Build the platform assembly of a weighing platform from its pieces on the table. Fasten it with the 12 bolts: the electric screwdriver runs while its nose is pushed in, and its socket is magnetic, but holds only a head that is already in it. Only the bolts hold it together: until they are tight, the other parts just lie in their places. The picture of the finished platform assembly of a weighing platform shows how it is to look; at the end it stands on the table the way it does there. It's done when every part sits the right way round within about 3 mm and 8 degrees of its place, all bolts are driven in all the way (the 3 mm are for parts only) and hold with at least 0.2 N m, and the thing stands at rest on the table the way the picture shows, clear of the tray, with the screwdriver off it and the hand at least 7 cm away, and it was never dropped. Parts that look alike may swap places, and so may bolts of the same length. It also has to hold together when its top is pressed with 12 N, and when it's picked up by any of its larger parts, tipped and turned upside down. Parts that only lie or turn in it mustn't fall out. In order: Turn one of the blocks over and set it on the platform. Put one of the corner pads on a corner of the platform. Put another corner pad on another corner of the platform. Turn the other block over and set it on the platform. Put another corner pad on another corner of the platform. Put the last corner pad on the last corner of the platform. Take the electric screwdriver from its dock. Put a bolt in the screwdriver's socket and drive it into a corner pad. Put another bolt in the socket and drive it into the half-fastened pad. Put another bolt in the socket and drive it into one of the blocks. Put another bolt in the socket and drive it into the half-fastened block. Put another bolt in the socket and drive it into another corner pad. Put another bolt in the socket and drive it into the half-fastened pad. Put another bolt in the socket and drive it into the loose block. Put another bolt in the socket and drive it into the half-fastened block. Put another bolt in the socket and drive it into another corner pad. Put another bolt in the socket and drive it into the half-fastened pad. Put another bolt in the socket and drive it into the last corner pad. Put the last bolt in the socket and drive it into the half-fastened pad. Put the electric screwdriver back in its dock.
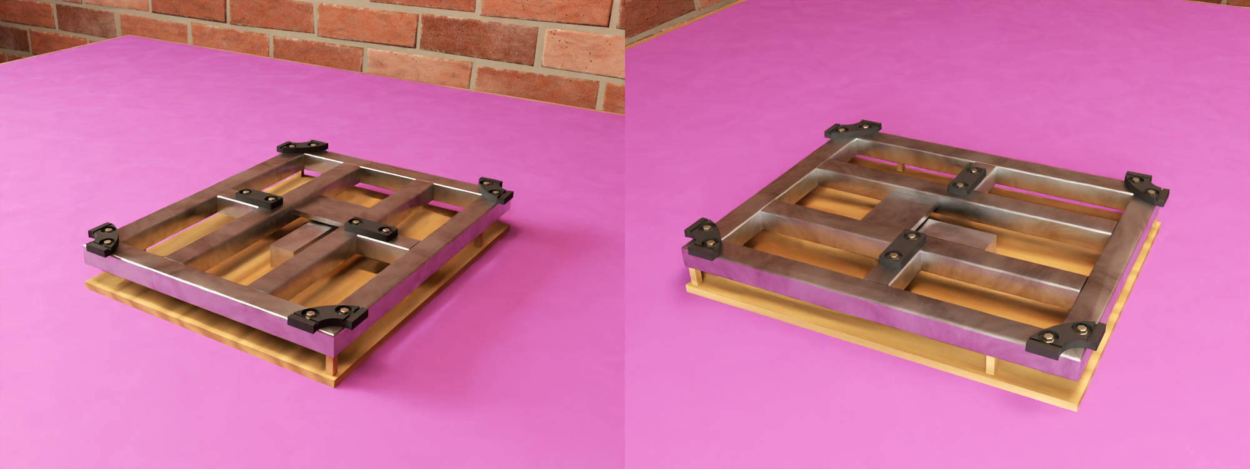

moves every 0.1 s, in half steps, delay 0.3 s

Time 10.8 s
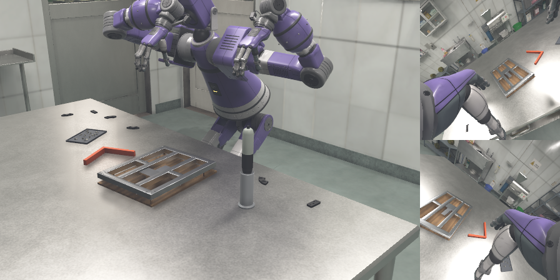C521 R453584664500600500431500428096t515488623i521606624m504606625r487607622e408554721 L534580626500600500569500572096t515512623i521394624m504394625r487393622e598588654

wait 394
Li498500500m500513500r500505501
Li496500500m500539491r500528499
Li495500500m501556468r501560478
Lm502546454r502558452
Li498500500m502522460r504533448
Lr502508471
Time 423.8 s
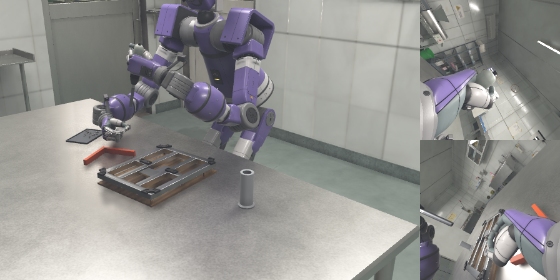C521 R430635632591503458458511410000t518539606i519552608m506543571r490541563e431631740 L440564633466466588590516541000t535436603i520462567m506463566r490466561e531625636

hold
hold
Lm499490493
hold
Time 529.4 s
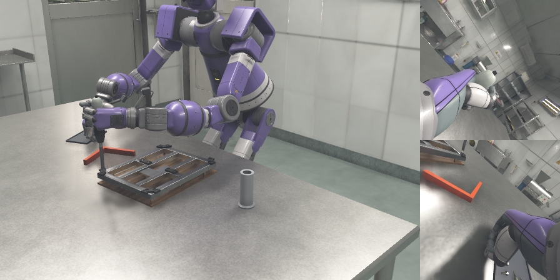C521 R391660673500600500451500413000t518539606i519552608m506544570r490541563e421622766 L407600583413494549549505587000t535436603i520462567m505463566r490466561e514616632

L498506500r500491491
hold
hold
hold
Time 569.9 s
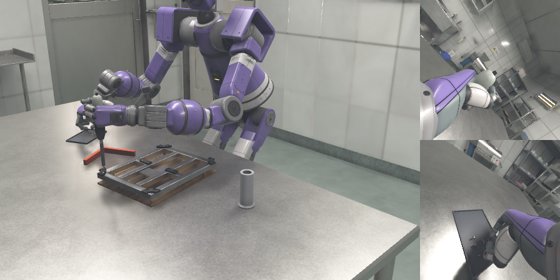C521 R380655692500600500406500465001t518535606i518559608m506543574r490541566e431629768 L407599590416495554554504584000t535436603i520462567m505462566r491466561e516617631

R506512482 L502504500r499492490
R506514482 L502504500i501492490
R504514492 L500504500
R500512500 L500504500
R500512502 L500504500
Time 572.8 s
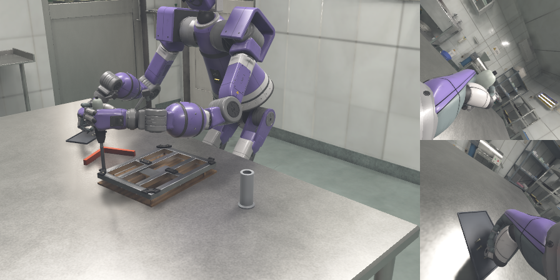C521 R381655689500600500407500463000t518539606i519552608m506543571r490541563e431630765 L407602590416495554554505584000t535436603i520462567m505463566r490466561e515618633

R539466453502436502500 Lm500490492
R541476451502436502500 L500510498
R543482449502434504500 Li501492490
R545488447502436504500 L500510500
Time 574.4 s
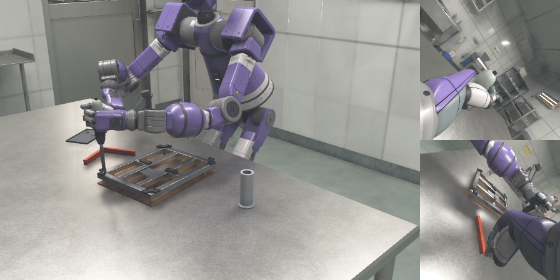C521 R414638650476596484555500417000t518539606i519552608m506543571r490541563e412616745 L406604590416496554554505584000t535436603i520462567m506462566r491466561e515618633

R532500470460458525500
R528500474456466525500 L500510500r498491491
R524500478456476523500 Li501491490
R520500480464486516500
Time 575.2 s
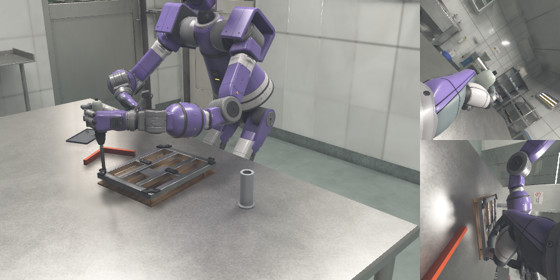C521 R428635634470562428592500461000t518539606i519552608m506543571r490541563e416621746 L406604590416496554554505584000t535436603i520462567m506462566r490466561e515618633

hold
L500510500
Lr500491491
hold
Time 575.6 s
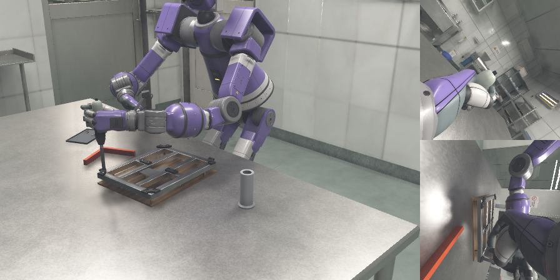C521 R430635632470557424593500463000t518539606i519552608m506543571r490541563e418622747 L406604590416496554554505584000t535436603i520462567m506462566r490466561e515618633

Li502491490
hold
hold
hold
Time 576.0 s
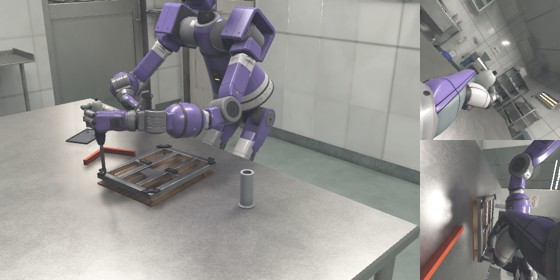C521 R430635632470557424593500463000t518539606i519552608m506543571r490541563e418622747 L406604590416496554554505584000t535436603i520462567m506462566r491466561e515618633

hold
hold
L500510502i501492490
Lm500491492
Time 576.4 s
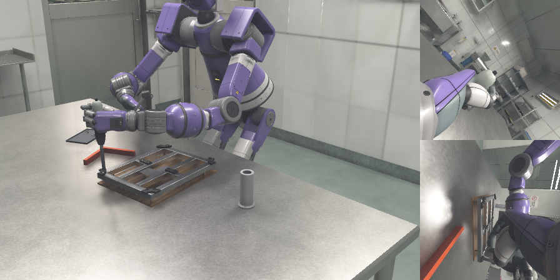C521 R430635632470557424593500463000t518539606i519552608m506543571r490541563e418622747 L406604590416496554554505584000t535436603i521462567m506462566r491466561e515618633

Lr499492490
hold
Li500491490
hold
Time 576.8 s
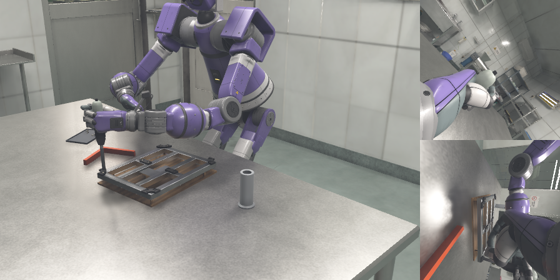C521 R430635632470557424593500463000t518539606i519552608m506543571r490541563e418622747 L406604590416496554553505584000t535436603i521462567m506462567r491465562e515618633

hold
hold
hold
Lm499490492
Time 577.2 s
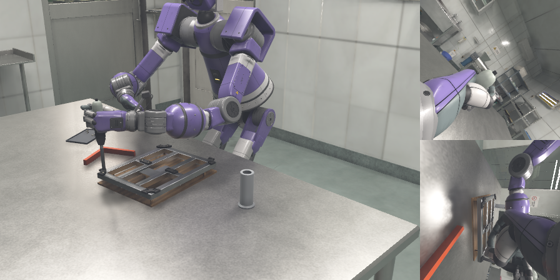C521 R430635632470557424593500463000t518539606i519552608m506543571r490541563e418622747 L406604590416496554554505584000t535436603i520462567m506463566r491466561e515618633

hold
Lr499491490
hold
hold
hold
hold
Lm500490493
hold
hold
hold
Li501492490
hold
hold
hold
hold
hold
hold
hold
hold
hold
Lm500490492
hold
Lr499491491
hold
hold
hold
hold
hold
hold
Lm500490493
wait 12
Li502491490
hold
L502504500
L504498498
L504492498i501491491
L502484498
L502464500
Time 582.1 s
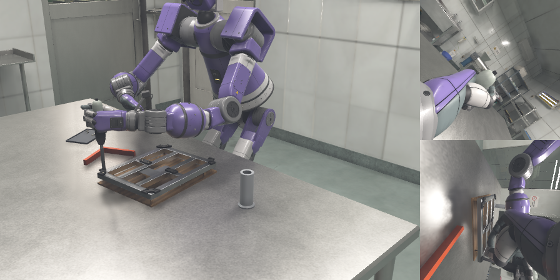C521 R430635632470557424593500463000t518539606i519552608m506543571r490541563e418622747 L406604590416496554554505584000t535436603i521462567m506462566r491466561e515618633

L502444502500502500500e514482478
L506436514500506502500
L508428528500508506500i501491490
L513432548502514508500
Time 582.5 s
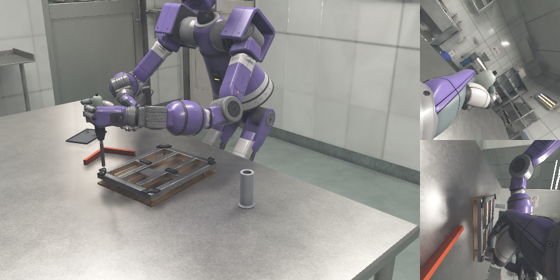C521 R430635632470557424593500463000t518539606i519552608m506543571r490541563e418622747 L407598590416494554554504584000t535436603i520462567m506462567r490466562e516617632

L517444564504518510500e520504500
L519456576508524514500
L519466582510528518500i500491490
L519476582510530518500m500491492
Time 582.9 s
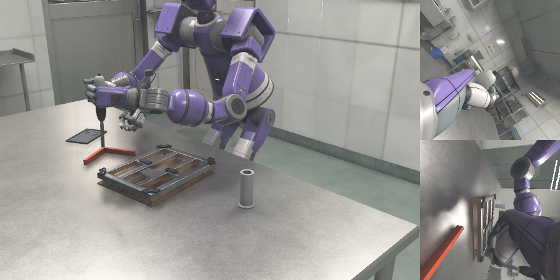C521 R430635632470557424593500463000t518539606i519552608m506543571r490541563e418622747 L409584597421489560560506580000t535436603i520462567m506462567r490465562e519615628

L521478582510530518500
L521480578508524514500
L519482572508520512500e504522522
L515484560506516508500
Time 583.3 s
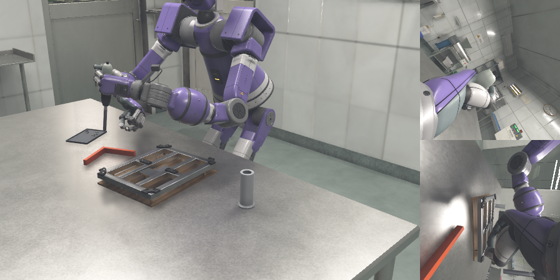C521 R430635632470557424593500463000t518539606i519552608m506543571r490541563e418622747 L414577615437475573574508567000t535436603i520462567m505463566r490465561e521619633

L513486552504512506500i501491490
L513486540r499492490
L510492530
L506494518498502500500
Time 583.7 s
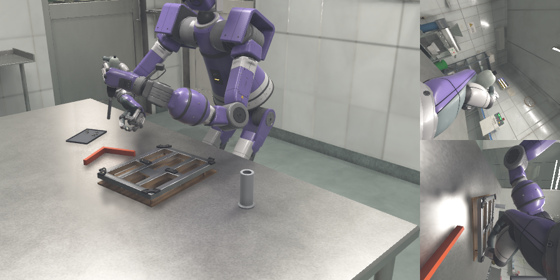C521 R430635632470557424593500463000t518539606i519552608m506543571r490541563e418622747 L419572630449466579582510557000t535436603i520462567m505463566r490465561e522624638

Lm500490493
Li502491491
hold
hold
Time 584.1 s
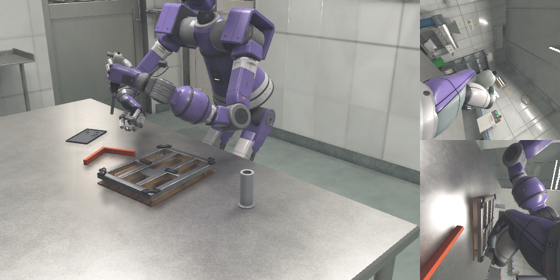C521 R430635632470557424593500463000t518539606i519552608m506543571r490541563e418622747 L420571636451465580583511555000t535436603i520462567m505463566r490466561e524626640

hold
hold
hold
hold
Lr500491491
hold
hold
Li501491491
hold
hold
hold
Li500491490r499491491
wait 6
Li501491490
hold
hold
hold
hold
Li502492490
hold
hold
hold
hold
Lm499490493
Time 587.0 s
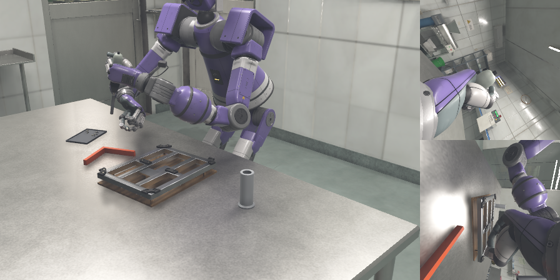C521 R430635632470557424593500463000t518539606i519552608m506543571r490541563e418622747 L420571636451465580583511555000t535436603i520462567m505462566r491466561e524626640

Li501491491
hold
hold
hold
hold
hold
Lm500490493
hold
hold
hold
Lm501490492
Li500491490
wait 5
Li501491490
Lm499490493
Lr499492490
hold
hold
hold
Li502491491
hold
hold
hold
hold
Lm501490492
hold
hold
Lr499491491
hold
L500500500500500500500i501491490
L502504498500500498500
L506510496502502494500m499490493
R500500500500498500500 L502514494502506488500
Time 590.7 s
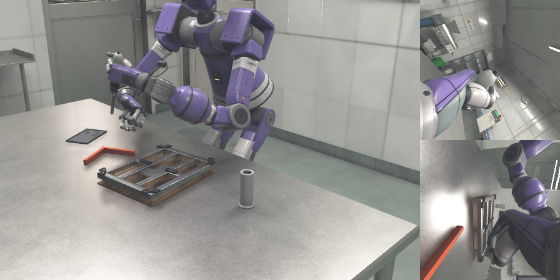C521 R430635632470557424593500463000t518539606i519552608m506543571r490541563e418622747 L420571636451465580583511555000t535436603i520462567m506463566r490466561e524626640

L496518490504508480500
R498500500500496498500 L486520488506510474500
L480520488506512472500
R500500500500498500500 L482520490506512472500i500491491
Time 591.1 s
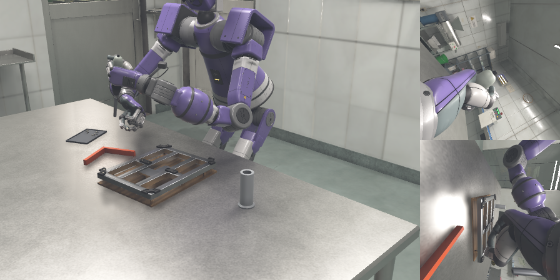C521 R430635632471557423593500464000t518539606i519552608m506543571r490541563e417622747 L421574635451467581585504553000t535436603i520462567m505463566r490466561e525625638

R500500500500496500500 L486520492504510474500
L492518496502506482500
L496512498500504490500
R502500502 L500506500
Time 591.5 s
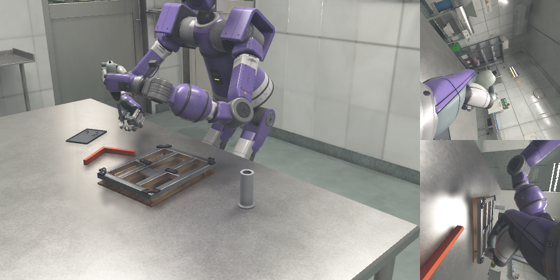C521 R430635632473557423594499466000t518539606i519552608m506543571r490541563e417621747 L417579632452472583588484545000t535436603i520462567m505462566r490466561e525619631

L500500500498500498500i501491490
Lr500491491
L500498500m501490492
hold
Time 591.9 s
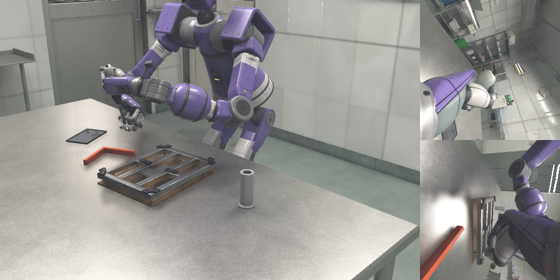C521 R430635632473557423594499467000t518539606i519552608m506543571r490541563e416621747 L416581632453474584588478542000t535436603i520462567m505462566r490466561e525617629

Li502492490
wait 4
Lm499490493
Lr499491490
hold
hold
Li501491491
hold
hold
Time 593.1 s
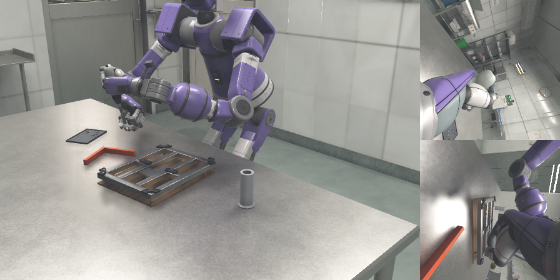C521 R430635632473557423594499467000t518539606i519552608m506543571r490541563e416621747 L416581632453475584588478543000t535436603i520462567m505462566r491466561e525617628

hold
hold
Li500491491
hold
hold
hold
hold
Li501491490m501490492
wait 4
Li502491491
Lm500490493
hold
hold
hold
Lm499490492
hold
hold
hold
Li501491490
hold
Lm500490493
hold
Lr499491491
R500496498498498498500
R498490496496494498500
R496484494496492498500
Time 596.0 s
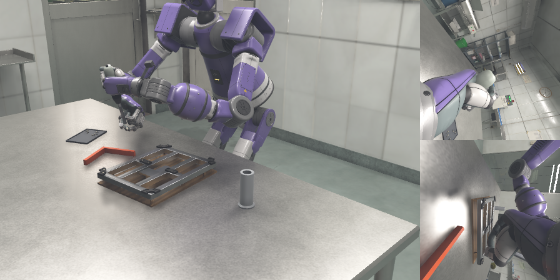C521 R430635632473557423594499467000t518539606i519552608m506543571r490541563e416621747 L416581632453475584588478543000t535436603i520462567m505462566r491466561e525617628

R496482494496492498500 Li500491490
R498484496496492498500
R500488498
R498492498
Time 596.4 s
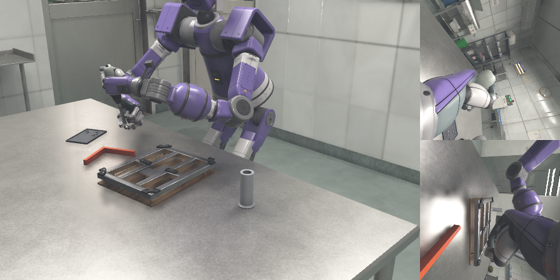C521 R429632631478556420596497471000t518539606i519552608m506543571r490541563e416620746 L416581632453475584588478543000t535436603i520462567m505462566r490466561e525617628

hold
R500496498500504500500 Li501491490
R500496498500506502500
R502496500502508502500
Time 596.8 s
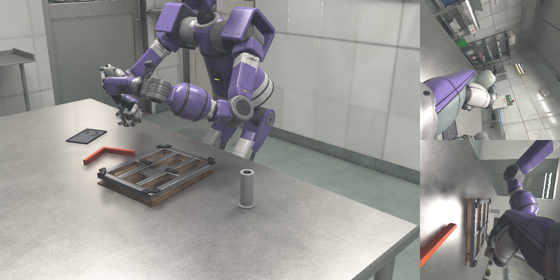C521 R429630630480555419596496474000t518539606i519552608m506543571r490541563e415619745 L416581632453475584588478543000t535436603i520462567m505462566r490465561e525617628

R502498500502510504500
R502500500502512504500
R502500500502512504500 Li502491490
R500500500502510504500
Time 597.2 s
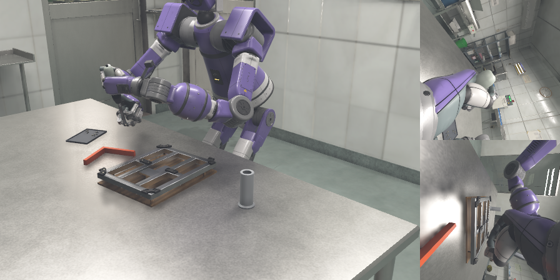C521 R429630630476556420595497469000t518539606i519552608m506543571r490541563e415619745 L416581632453475584588478543000t535436603i520462567m505462566r490465561e525617628

R500502500500506502500
R500504502 Lr499491490
R500504502 Lm501490492
R500504502
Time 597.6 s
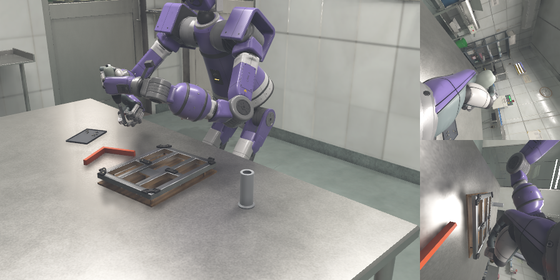C521 R429630630468556423592500462000t518539606i519552608m506543571r490541563e416620745 L416581632453475584588478543000t535436603i520462567m505462566r490466561e525617628

hold
hold
hold
Lm500490493
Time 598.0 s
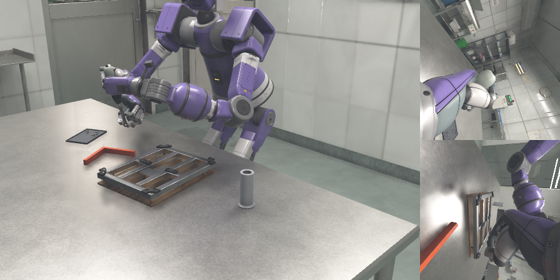C521 R429631630468555423592500461000t518539606i519552608m506543571r490541563e417621745 L416581632453475584588478543000t535436603i520462567m506463566r490466561e525617628

Li501491491
Lm499490493
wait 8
Li500491490
hold
R500504502
R502512504
R504518506
R504518506 Lr500491490
R502514504 Li501491491
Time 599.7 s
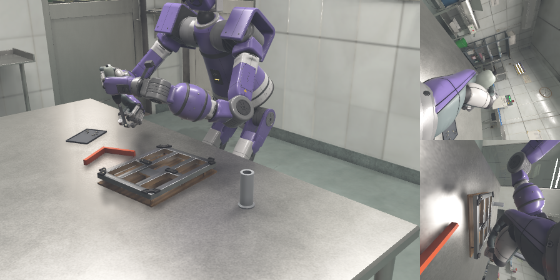C521 R429631631468555423592500461000t518539606i519552608m506543571r490541563e417621746 L416581632453475584588478543000t535436603i520462567m505462566r490466561e525617628

R500508502 Lm501490492
hold
Li502491490
hold
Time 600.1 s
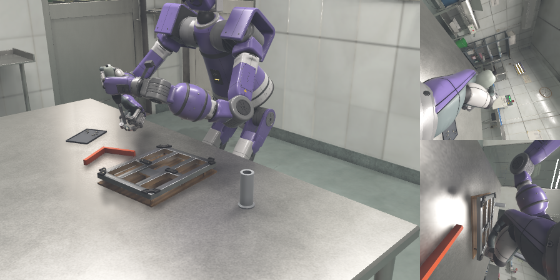C521 R430635632468555423592500461000t518539606i519552608m506543571r490541563e418622747 L416581632453475584588478543000t535436603i520462567m505462566r491466561e525617628

hold
hold
Lm499490493r499491491
hold
hold
hold
hold
hold
Li501491491
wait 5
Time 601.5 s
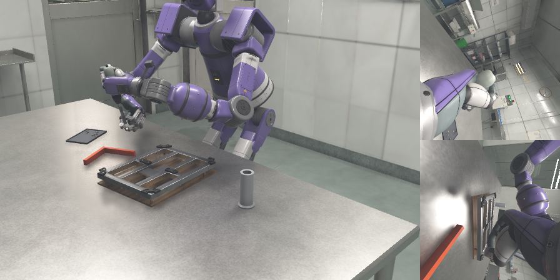C521 R430635632468555423592500461000t518539606i519552608m506543571r490541563e418622747 L416581632453475584588478543000t535436603i520462567m505463566r491466561e525617628

hold
hold
hold
Li500491490m500490492
hold
hold
hold
hold
Li501491490
hold
Lm501490493
hold
hold
Li502491490
hold
hold
Lm499490493
hold
hold
hold
Lr499491490
Li501491491
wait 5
Lm500491492
hold
hold
hold
Li500491490
hold
Lm500490493
hold
hold
R500494500500496498500
R498488498498488494500 Li501491491r499491491
R494482496494482492500
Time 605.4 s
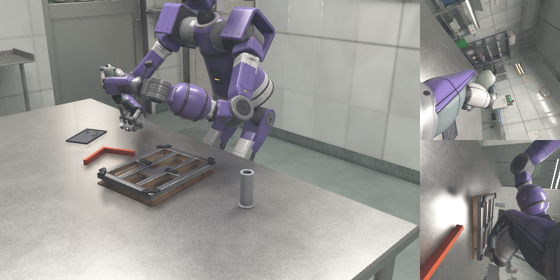C521 R430635632468555423592500461000t518539606i519552608m506543571r490541563e418622748 L416581632453475584588478543000t535436603i520462567m505463566r490466561e525617628

R494480494494482492500
R496484494496488494500 Li502491490
R500490498
R500494500
